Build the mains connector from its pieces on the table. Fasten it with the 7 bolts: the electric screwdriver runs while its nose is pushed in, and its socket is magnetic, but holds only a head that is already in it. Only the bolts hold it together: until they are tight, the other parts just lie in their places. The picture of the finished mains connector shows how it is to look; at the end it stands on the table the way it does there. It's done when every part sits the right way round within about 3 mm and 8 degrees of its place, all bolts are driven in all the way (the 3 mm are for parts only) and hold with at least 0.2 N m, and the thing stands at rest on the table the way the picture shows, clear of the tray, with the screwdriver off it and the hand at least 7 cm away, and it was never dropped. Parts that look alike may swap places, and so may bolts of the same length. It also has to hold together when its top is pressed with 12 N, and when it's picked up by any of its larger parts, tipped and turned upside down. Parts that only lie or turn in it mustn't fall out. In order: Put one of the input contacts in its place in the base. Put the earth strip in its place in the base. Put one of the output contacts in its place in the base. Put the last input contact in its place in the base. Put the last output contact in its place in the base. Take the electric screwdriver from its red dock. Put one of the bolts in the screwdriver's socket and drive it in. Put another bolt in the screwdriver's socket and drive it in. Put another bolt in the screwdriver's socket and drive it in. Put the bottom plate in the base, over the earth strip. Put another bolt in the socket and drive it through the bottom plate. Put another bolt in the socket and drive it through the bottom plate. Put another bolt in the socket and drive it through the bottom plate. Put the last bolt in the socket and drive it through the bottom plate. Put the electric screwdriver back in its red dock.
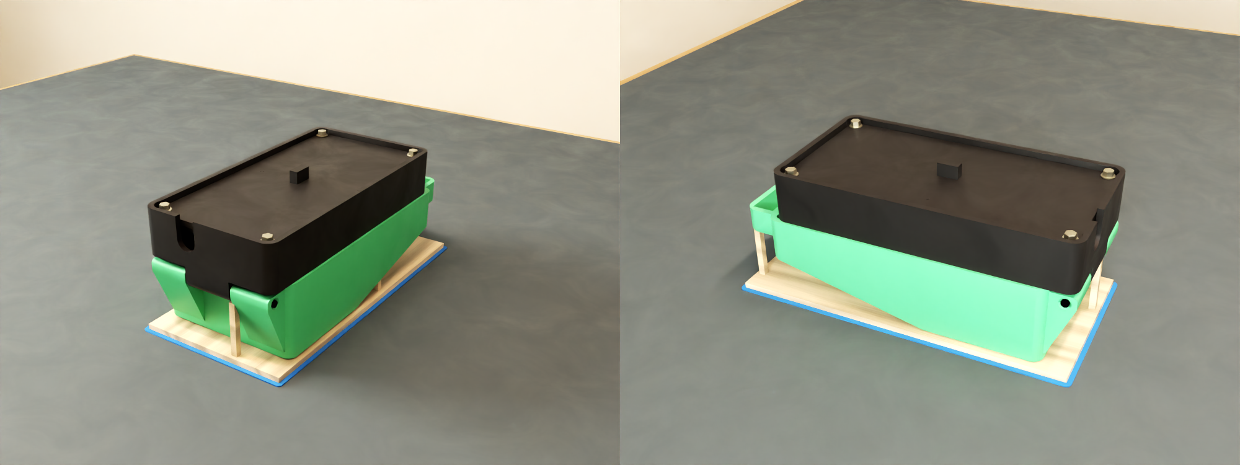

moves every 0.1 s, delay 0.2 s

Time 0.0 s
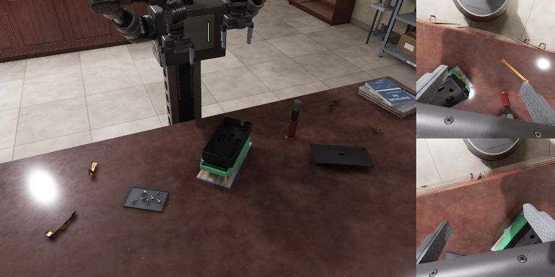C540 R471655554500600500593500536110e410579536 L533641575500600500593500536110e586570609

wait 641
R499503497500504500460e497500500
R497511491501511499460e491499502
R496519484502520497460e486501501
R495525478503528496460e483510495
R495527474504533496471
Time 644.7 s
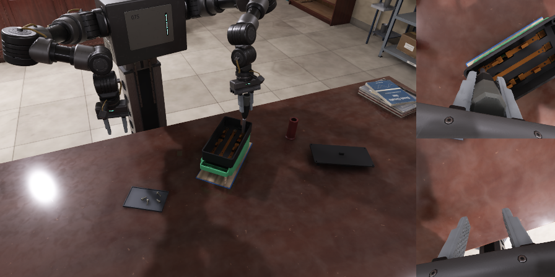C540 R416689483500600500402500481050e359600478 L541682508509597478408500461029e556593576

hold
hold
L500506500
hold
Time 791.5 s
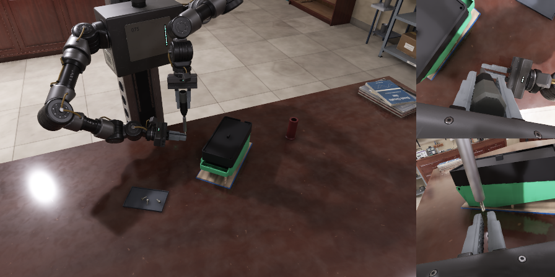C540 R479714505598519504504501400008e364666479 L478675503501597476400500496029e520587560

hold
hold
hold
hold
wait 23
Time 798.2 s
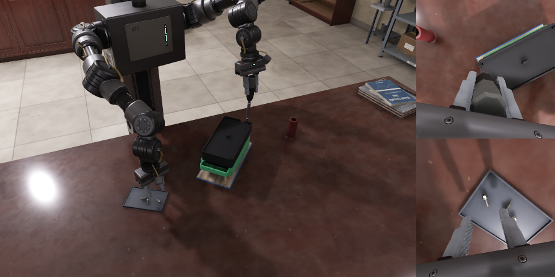C540 R454724436501600501423501437042e416633482 L546666515511597478411500455029e553587589

hold
hold
hold
hold
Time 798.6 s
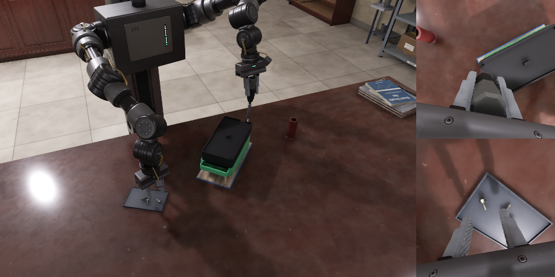C540 R454724435501600501423501436042e417634482 L546667515511597478411500455029e553587588

hold
hold
hold
hold
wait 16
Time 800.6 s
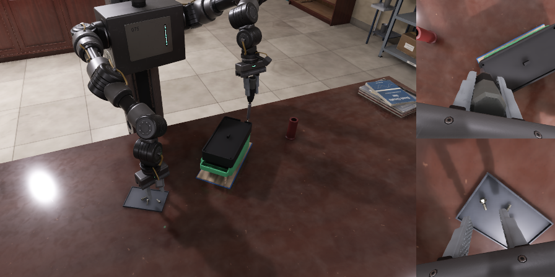C540 R454724435501600501423501436042e417634482 L546667515511597478411500455029e553587588

hold
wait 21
L501499499
L502499497500500501500
L502500496
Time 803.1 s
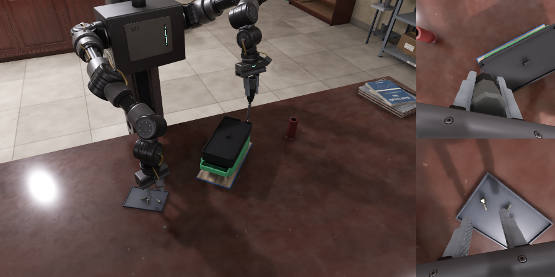C540 R454724435501600501423501436042e417634482 L546667515511597478411500455029e553587588

L502500495
L502500495
L502501496
L500502498
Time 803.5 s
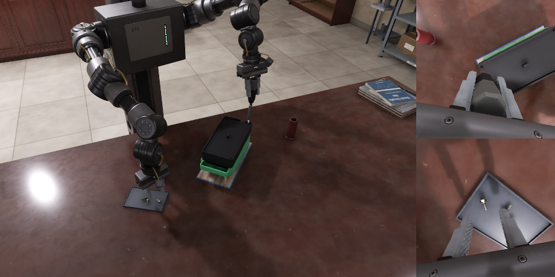C540 R454724435501600501423501436042e417634482 L547667513510597478411499455029e553587587

L500502500
L500501500
L500501500
L500501500
